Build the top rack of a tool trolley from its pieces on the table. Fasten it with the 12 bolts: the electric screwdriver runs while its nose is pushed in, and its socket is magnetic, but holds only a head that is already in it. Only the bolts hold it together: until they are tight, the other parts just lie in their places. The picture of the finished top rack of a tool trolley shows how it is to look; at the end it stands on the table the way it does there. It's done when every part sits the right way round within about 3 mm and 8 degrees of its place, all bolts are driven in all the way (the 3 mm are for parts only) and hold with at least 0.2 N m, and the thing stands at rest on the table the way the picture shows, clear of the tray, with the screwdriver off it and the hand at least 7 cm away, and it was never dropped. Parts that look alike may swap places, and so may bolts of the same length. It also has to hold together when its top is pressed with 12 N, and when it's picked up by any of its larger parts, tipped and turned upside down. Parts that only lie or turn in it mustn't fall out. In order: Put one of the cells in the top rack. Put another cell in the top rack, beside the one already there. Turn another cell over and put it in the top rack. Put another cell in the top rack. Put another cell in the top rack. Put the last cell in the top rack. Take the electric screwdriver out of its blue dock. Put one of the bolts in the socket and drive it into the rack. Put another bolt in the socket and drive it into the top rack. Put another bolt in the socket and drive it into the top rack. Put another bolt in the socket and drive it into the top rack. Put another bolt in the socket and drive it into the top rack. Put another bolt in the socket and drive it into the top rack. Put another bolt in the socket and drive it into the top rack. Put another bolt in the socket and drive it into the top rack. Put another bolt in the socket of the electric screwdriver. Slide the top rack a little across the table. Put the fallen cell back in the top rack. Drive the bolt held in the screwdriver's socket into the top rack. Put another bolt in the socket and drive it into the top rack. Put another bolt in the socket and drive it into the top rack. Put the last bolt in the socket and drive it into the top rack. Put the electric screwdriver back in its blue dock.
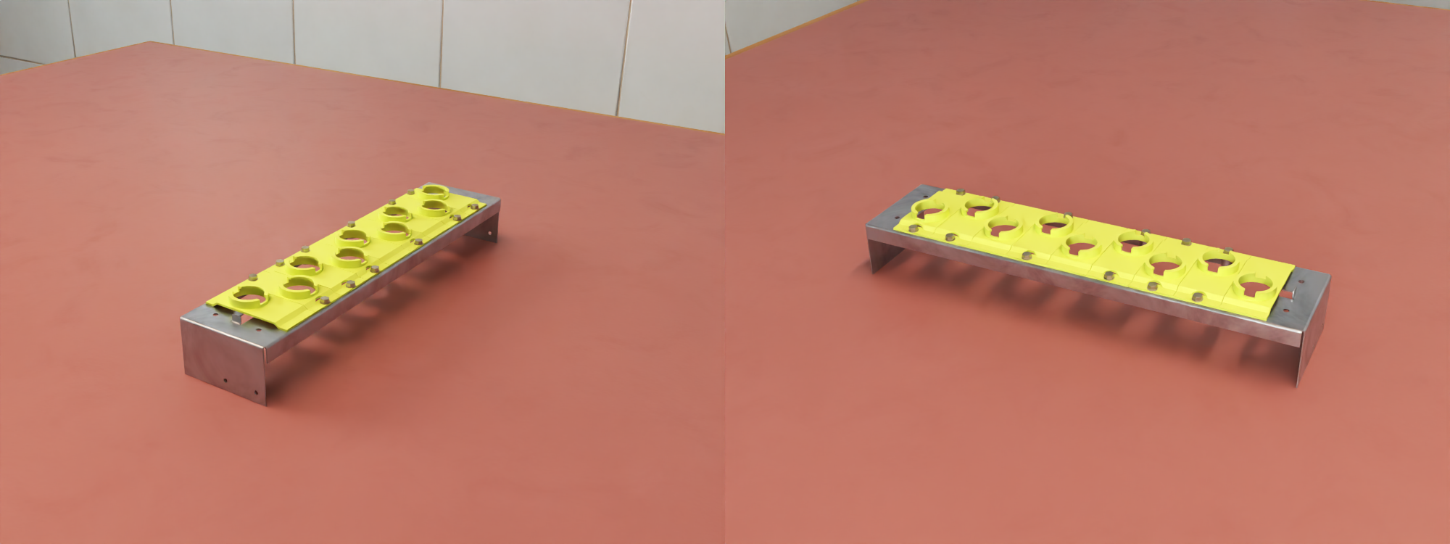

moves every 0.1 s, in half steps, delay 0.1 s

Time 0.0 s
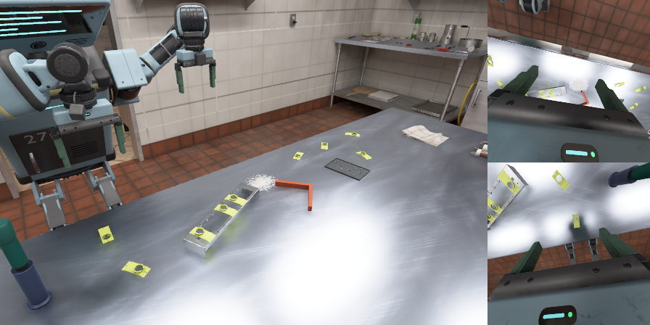C530 R413585400500600500420500440110e343555377 L459572501500600500580500560110e440533574

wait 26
B500502500
B501506500
B502510500
B502515500
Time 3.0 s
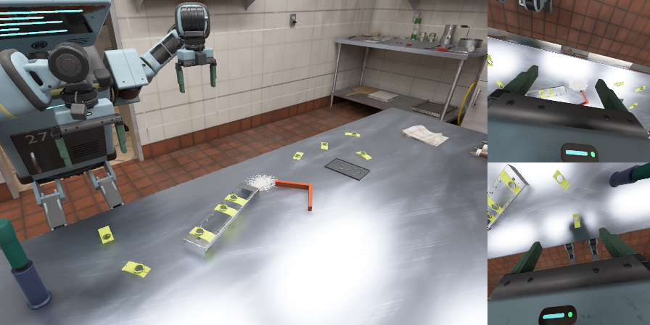C530 R414585401500600500420501440110e344555378 L460572502500600500580500560110e441533575

B503520500
B504524500
B504527500
B505530500
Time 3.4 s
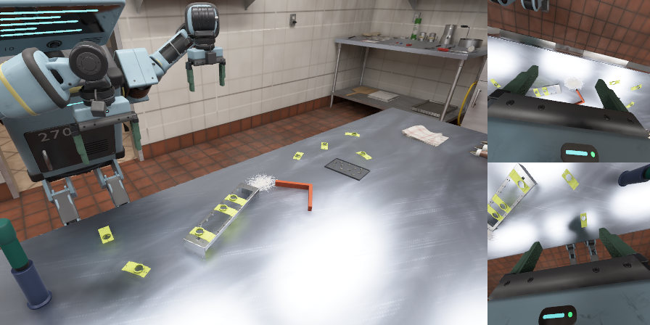C530 R423585405500600500420501440110e352555382 L468572507500600500580500560110e448533579

B505532500
B505534500
B506535501
B506537501
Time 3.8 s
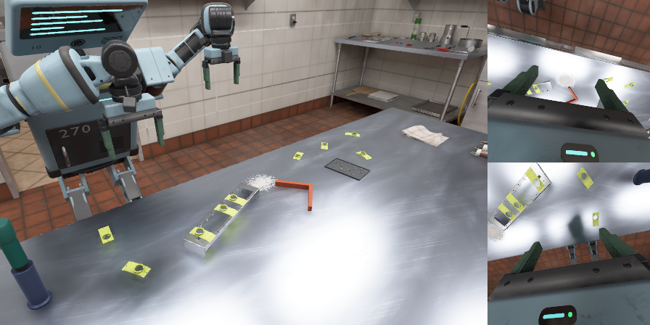C530 R436585412500600500420500440110e364555389 L481572513500600500580500560110e461533586

B506537500
B506536500
B506535500
B505534500
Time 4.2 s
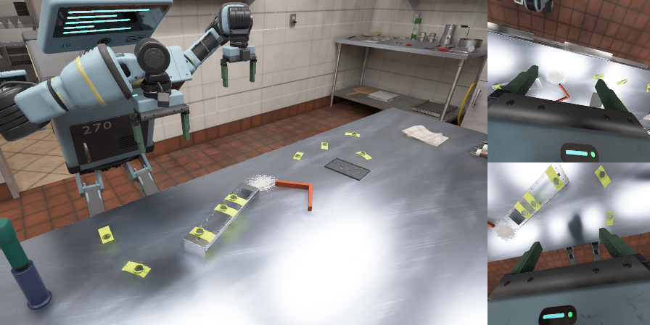C530 R451585420500600500420500440110e379555396 L496572521500600500580500560110e475533593

B505532500
B504529500
B504525500
B504521500
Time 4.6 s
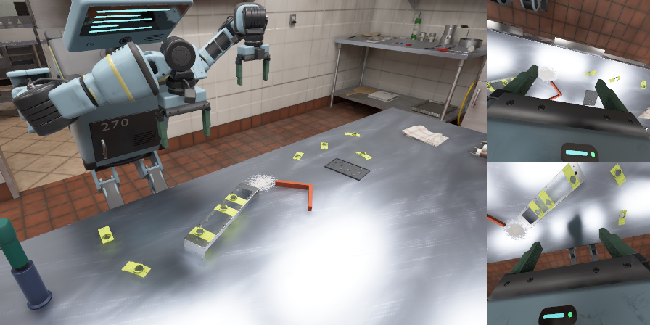C530 R463585427500600500420500440110e392555403 L508572528500600500580500560110e488533600

B503518500
B502514500
B501509500
hold
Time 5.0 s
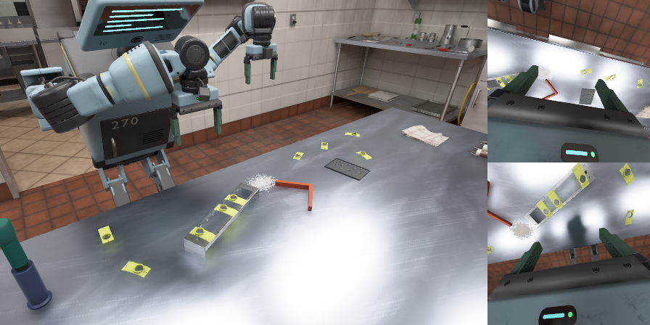C530 R470585430500600500420500440110e399555407 L515572531500600500580500560110e495533604

hold
hold
hold
hold
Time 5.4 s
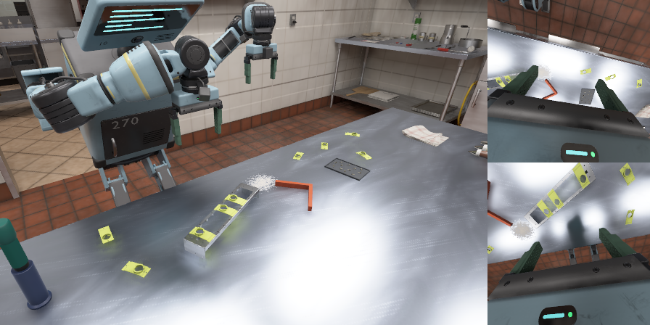C530 R469585430500600500420500440110e400555407 L514572531500600500580500560110e496533604

hold
hold
hold
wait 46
L508500498497498501500
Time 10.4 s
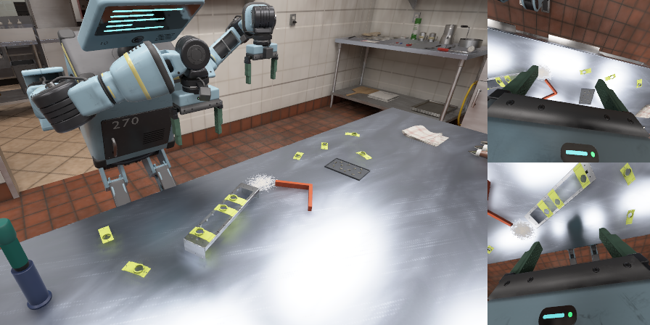C530 R470585430500600500420500440110e400555407 L515572531500600500580500560110e496533604

L521502497494496501500
L537504496492492502500
L555506493490490501500
L569510493487486501500e525530495
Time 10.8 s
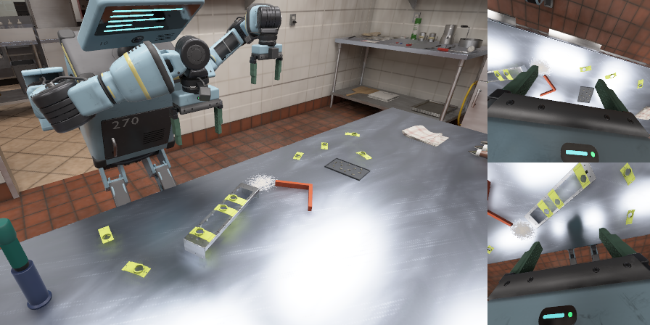C530 R469585430500600500420500440110e400555407 L521573531499600495577504564110e497535605

L584518496484482502500
L600528502484478502500e531544494
L607538509487476501500e534548489
L613552515492474502500e535550487
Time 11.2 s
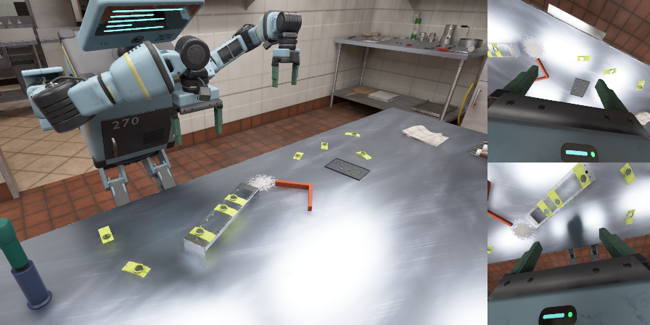C530 R469585430500600500420500440110e400555407 L541577530498599484567513573110e503543603

L617566523493474503500e534550484
L614580531496472502500e532552481
L607592538502472501500
L596598543507474500500e530550477
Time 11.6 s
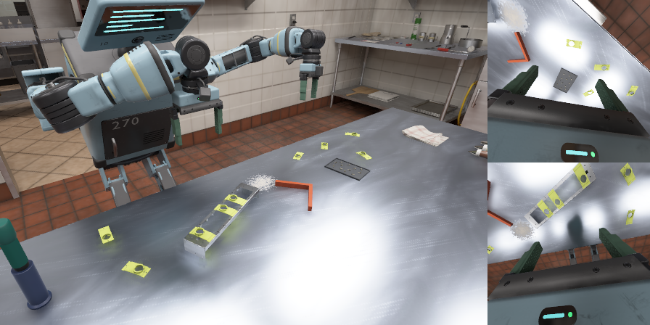C530 R470585430500600500420500440110e400555407 L565593536499598480550518585110e511554600

L584602547510476499500
L573602546512480501500
L559598549515482503500
L547586546516484501500
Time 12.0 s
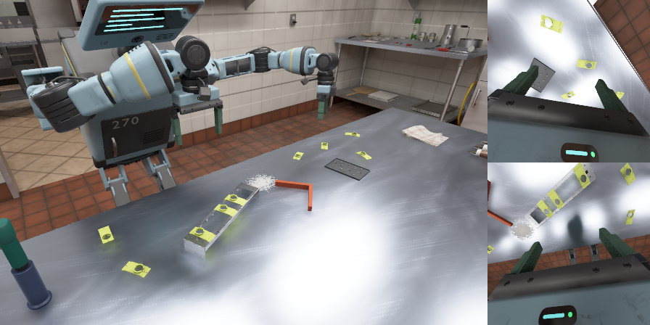C530 R470585430500600500420500440110e400555407 L583615546500599487535512593110e517565594

L534576542514488500500
L524560536514492500500
L517544528512494501500
L511530517507496500500
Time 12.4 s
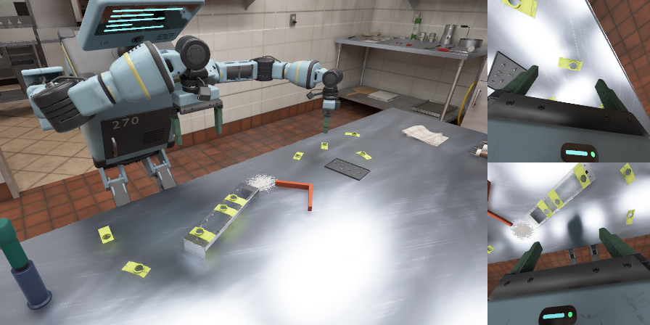C530 R469585430500600500420500440110e400555407 L590631554499600498527502596110e520573589

L506516509
hold
hold
hold
hold
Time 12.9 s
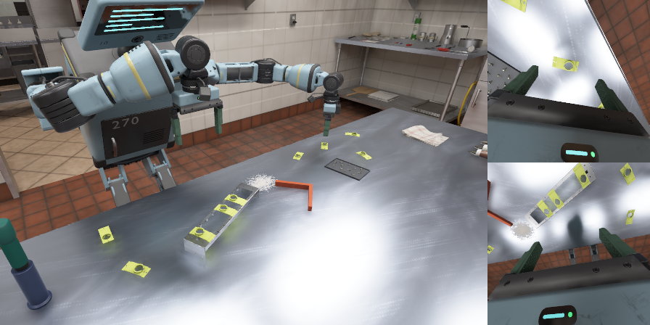C530 R469585430500600500420500440110e400555407 L591634556500600500526500597110e521575587

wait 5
L499504502
L499510502500500500460
L500518500500500500460
L500528500500500500460
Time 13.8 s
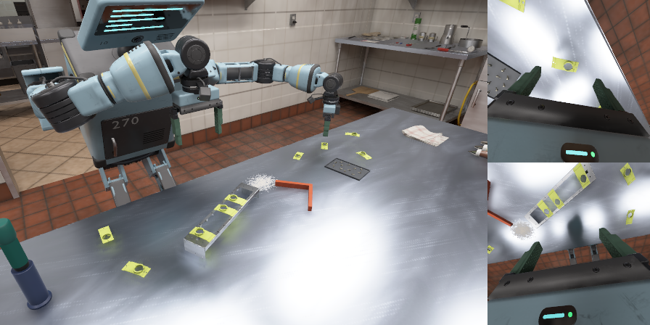C530 R469585430500600500420500440110e400555407 L591635556500600500526500597093e521575588

L500536500500500500460
L498540499500500500471
L498534499
L501522498
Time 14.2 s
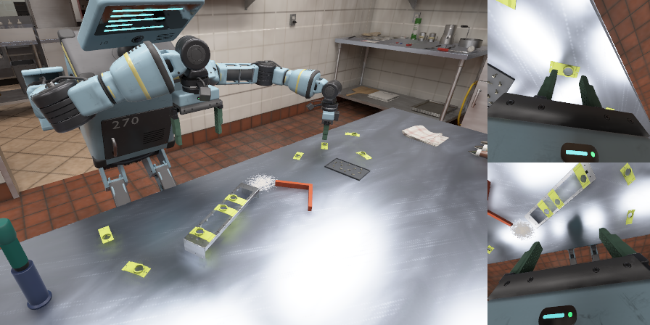C530 R470585430500600500420500440110e400555407 L591643556500600500526500597042e521577587

L500512500
hold
hold
hold
hold
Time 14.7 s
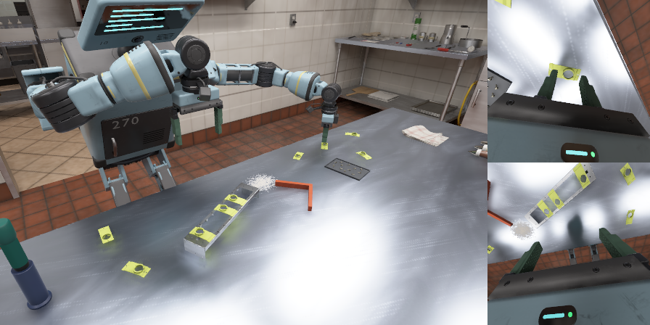C530 R469585430500600500420500440110e400555407 L591645556500600500526500597042e521578587

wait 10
L501504498500498500491
L504510498
L506516499
L506522499
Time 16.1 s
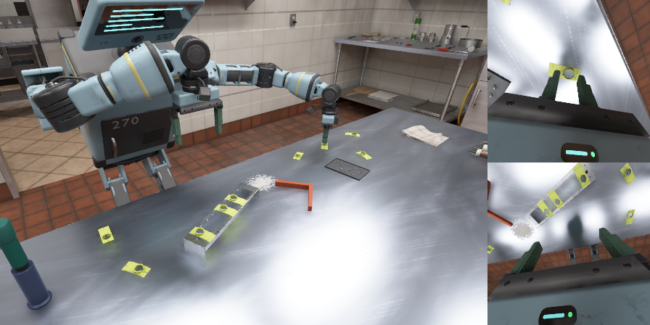C530 R469585430500600500420500440110e400555407 L591646556500600500525500597033e521579586

L503522499
L502518501
L499512502
L500508500
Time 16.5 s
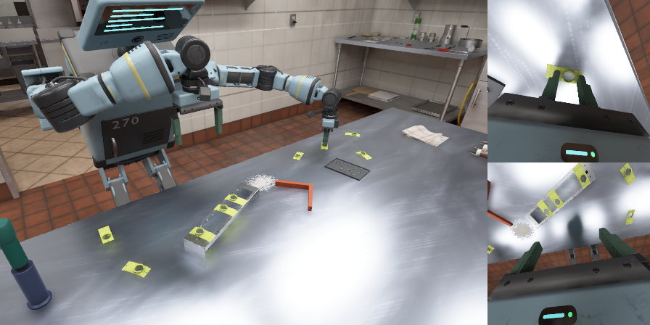C530 R470585430500600500420500440110e400555407 L592651556500600500525500597033e522582584

L500504500
hold
hold
L500504500503500499487
hold
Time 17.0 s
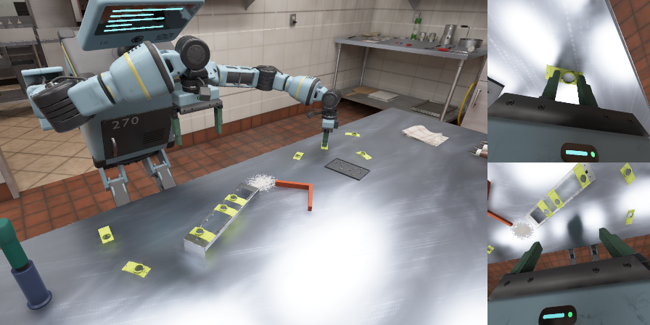C530 R469585430500600500420500440110e400555407 L592651556500600500525500597033e522582584

L502504501500500500500
hold
hold
hold
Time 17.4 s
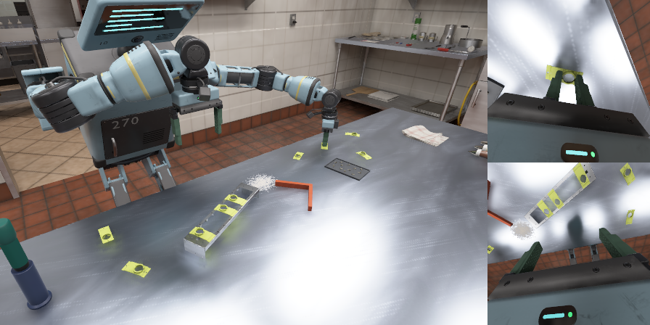C530 R469585430500600500420500440110e400555407 L592651556500600500525500597025e522582584

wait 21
R493504496e490494493 L500496500
R485508490e477488484 L500488500
R466516479e458484472 L499472497
R445526471e436480462 L494460494500502500500e499486509
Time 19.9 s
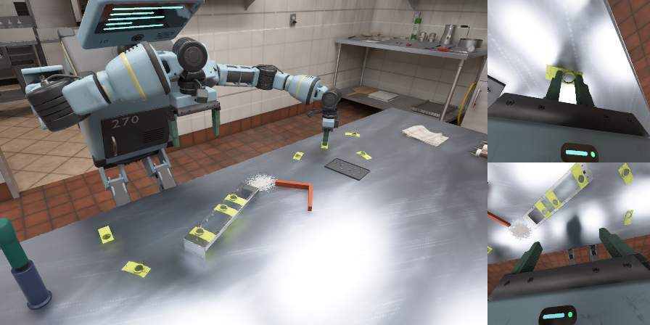C530 R467586429501600500420500440110e398554406 L592649556500600500525500597025e522581585

R429538462e421486457 L480460479500508500500
R421536457 L470458463500514500500
R417534454 L459464446499522502500
R417540452 L446480430499530502500
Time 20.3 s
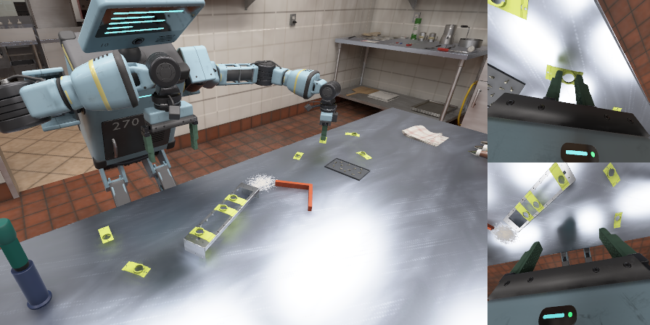C530 R451594420501600500420501440110e381552397 L587640550500600500532500595025e521577588

R418542453e411522467 L438492420499534502500
R417542454 L437492417499534502500
R417542454 L438494420497532501500
R417544452 L438498423499530502500
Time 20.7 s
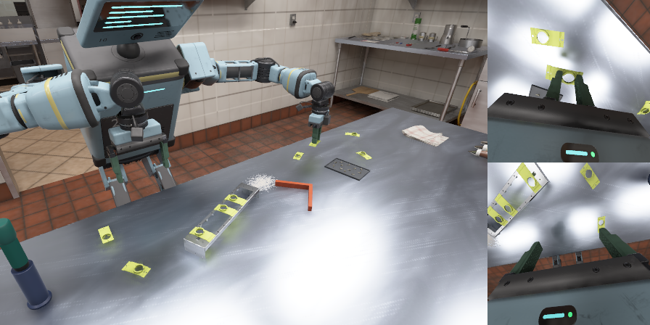C530 R433603410501600500420501440110e361557389 L574638532500600500555500583025e520574588

R417536452 L441490422497530501500
R416538453 L439492418497534501500
R417540454 L435494418499534502500
R418542453 L435494418500534500500
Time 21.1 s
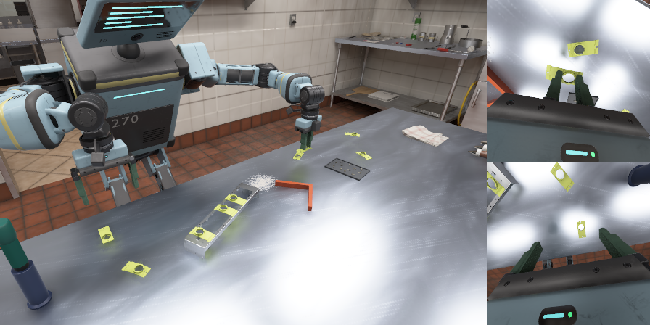C530 R414612399501600500420501440110e340564388 L560636515499600499574501567025e522579584

R423538456 L436492419498534499500
R430534461 L436492419497534501500
R448526470 L437494422499532502500
R467518481 L440494424500530500500
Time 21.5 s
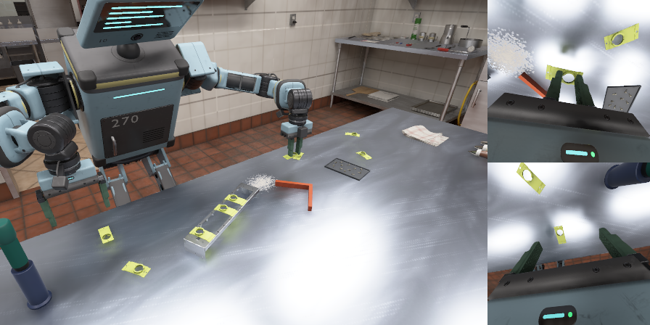C530 R398620390500600500420501440110e322569391 L545635497499600498589502546025e525588574

R484510492 L443494423498530499500e513528434
Re494494501 L440494421497532501500
R498498499 L436492419497534501500
R501496498 L437490417497534501500e506510420
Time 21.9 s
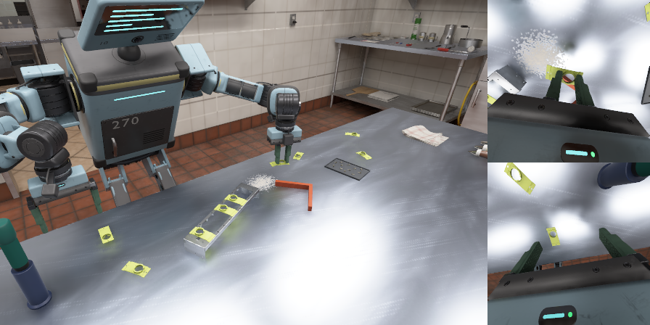C530 R395622389500600500420500440110e317570393 L532633480499600497597502523025e527596559

L435492418498534499500e506496420
L436490419498534499500e503486420
L440492421497532501500
L440496424497530501500e492496422
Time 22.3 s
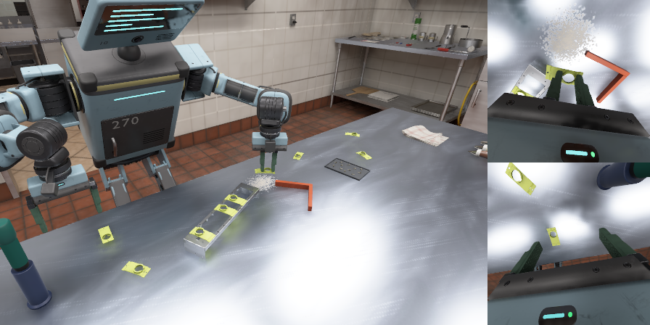C530 R395622389500600500420500440110e317569393 L518631462498600497600502497025e528596541

L440496424497530501500e492484422
L440492421497532498500
L438492420497534498500
L437494422498534499500
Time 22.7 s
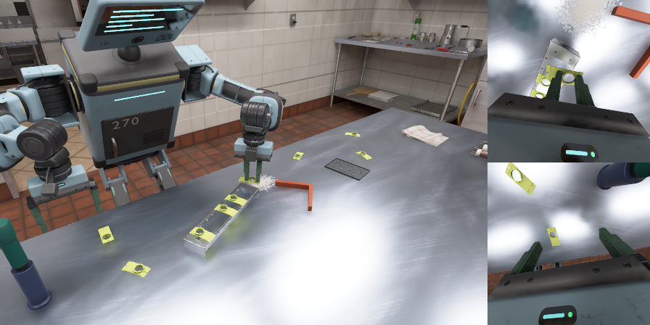C530 R395622389500600500420500440110e317569393 L504630445498600495596501473025e525594523

L444502429497530501500
L453512440496524499500e472496445
L469522460498516499500
L483528479498508499500
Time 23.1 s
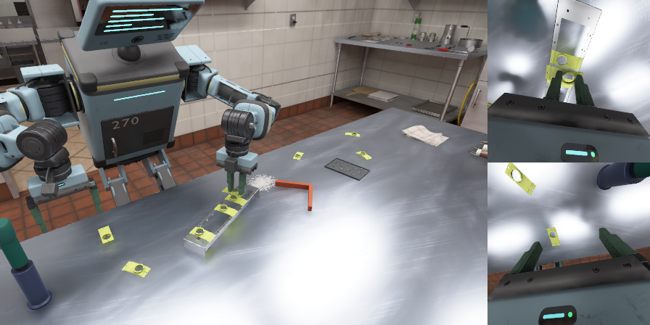C530 R395622389500600500420500440110e317569393 L493631431497600494589500454025e518593507

L492530490
L498522496
L500512500
hold
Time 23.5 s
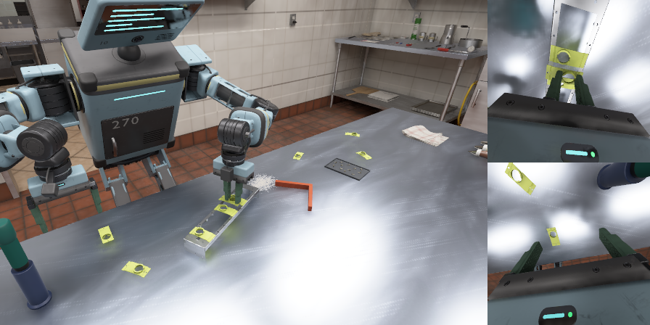C530 R395622389500600500420500440110e317569393 L491637429497600494588499452025e516595504

hold
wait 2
L500500500500502500500
hold
hold
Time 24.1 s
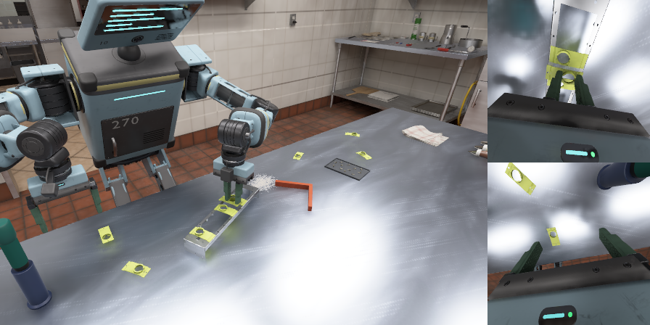C530 R395622389500600500420500440110e317569393 L491637429497600494587499451025e516596504

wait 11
L500504500500500500509
L502508501
L503512499502498501500
L501510498
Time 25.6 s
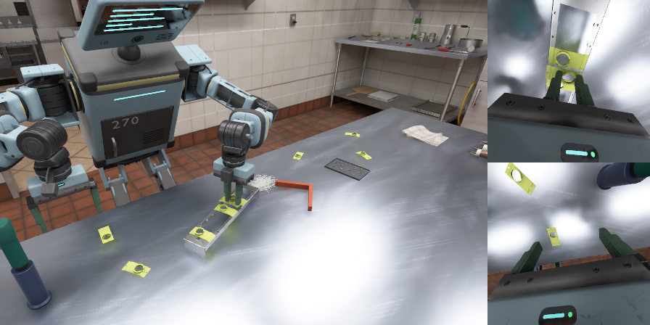C530 R395622389500600500420500440110e317569393 L491638429497600494587499451025e516596505

L498508499500500500500
L498506499
L499504497
L501504498
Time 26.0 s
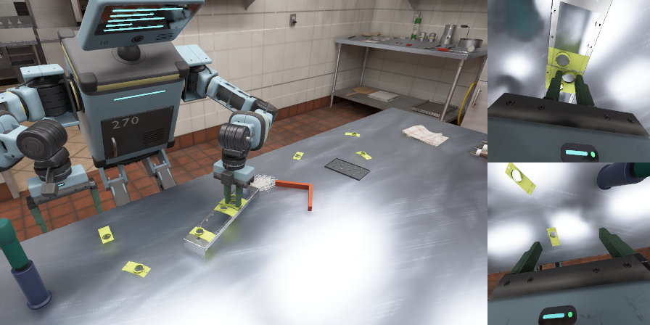C530 R395622389500600500420500440110e317569393 L491640428497600494588500452025e515597505

L500504500
L502502501
L502500501
L501500503
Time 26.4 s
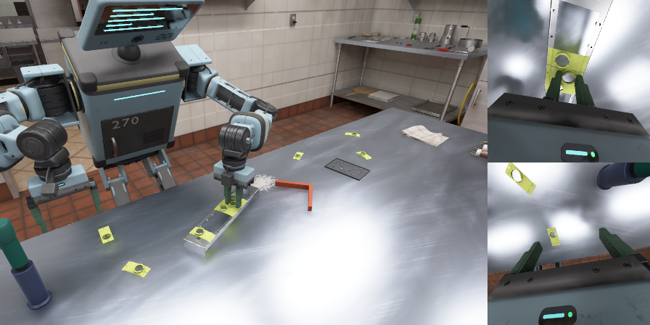C530 R395622389500600500420500440110e317569393 L491640428497600494587500452025e515597504

L501500503
L502500501504500498500
L502502501505500496500
L500502500505500496500
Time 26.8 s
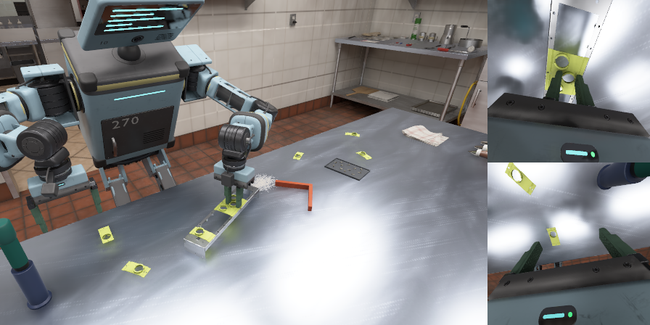C530 R395622389500600500420500440110e317569393 L492640429498600496587500452026e515597504

L500502500504500498500
L500502500504500498500
L500502500504500498500
hold
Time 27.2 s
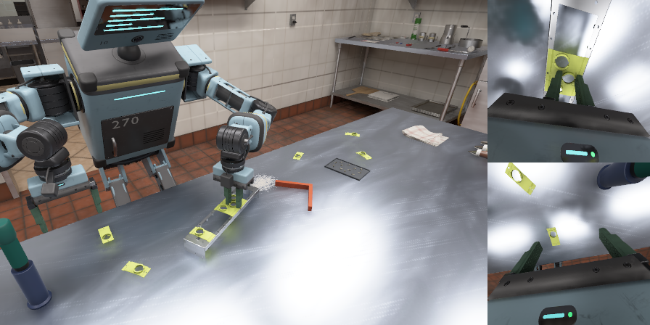C530 R395622389500600500420500440110e317569393 L492641429500600499588499452026e514596503

hold
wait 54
L500502500500500500504
L500500500
hold
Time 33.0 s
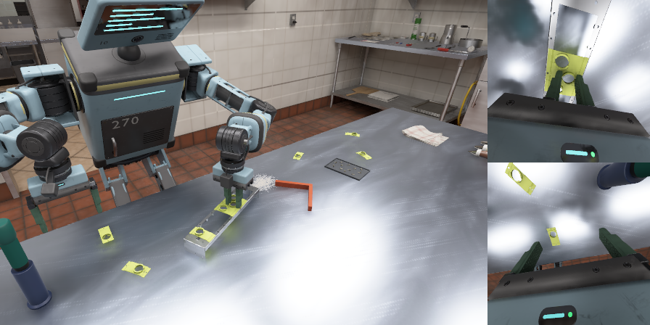C530 R395622389500600500420500440110e317569393 L492641429500600500588500452025e514596502

hold
L500500500500500500515
L500500500500500500504
hold
L500498500
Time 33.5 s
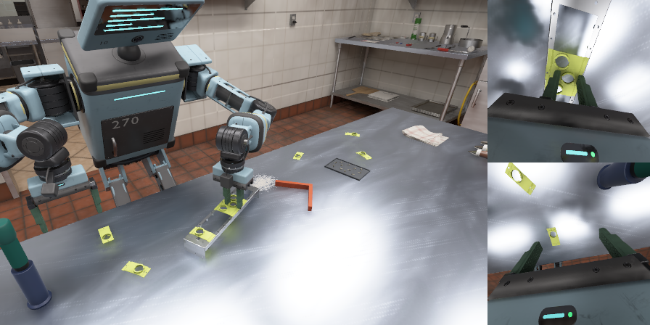C530 R395622389500600500420500440110e317569393 L492641429500600500588500452029e514596502

L500496500
L500492500
L500484500500500500504
L502472501
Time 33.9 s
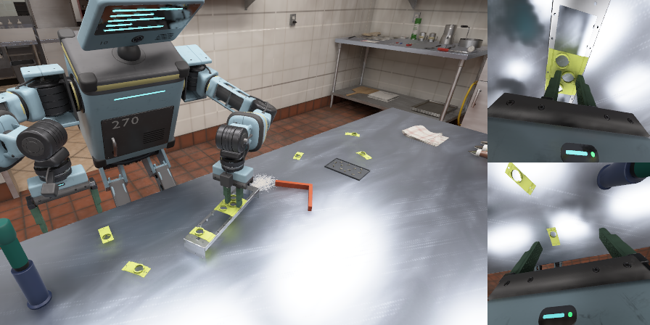C530 R395622389500600500420500440110e317569393 L491639429500600500588500452029e514596502

L504464508500504500509
L514462522500510500500e519476515
L527468542500518500500e535464538
L543482565500528500500
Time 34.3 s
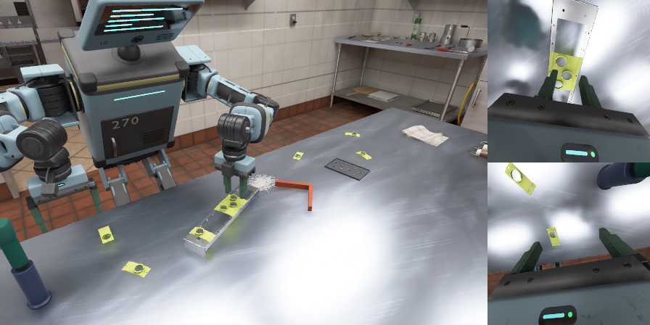C530 R395622389500600500420500440110e317569393 L494632432501600500585499447042e516592503

L554494582502536501500e543484584
L557502588502538501500
L557502588500538500500
L555504587500538500500
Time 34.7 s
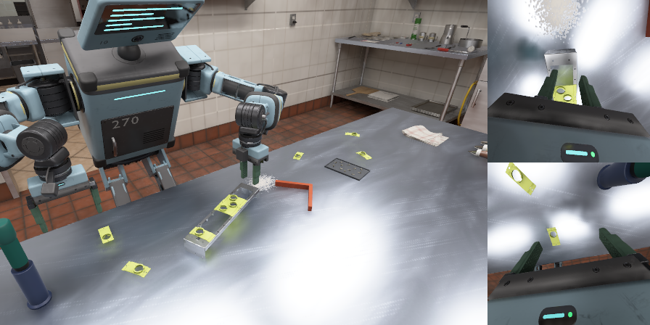C530 R395622389500600500420500440110e317569393 L506630450500600500568499426042e526588521

L557502588502538501500
L557502588502538501500
L554504589500538500500
L554506589501538498500
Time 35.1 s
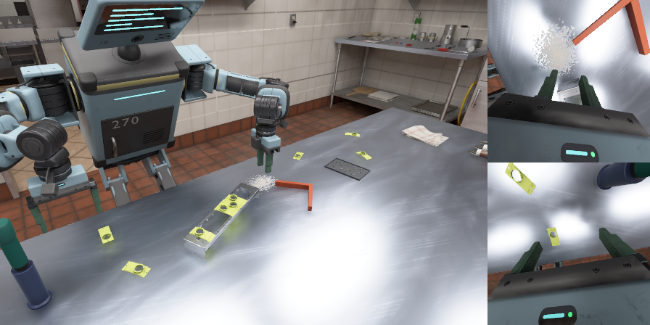C530 R395622389500600500420500440110e317569393 L518631470500600500543500410042e530586543

L557504588501538498500
L558502587500540500500
L556502585500540500500
L556504585502538501500
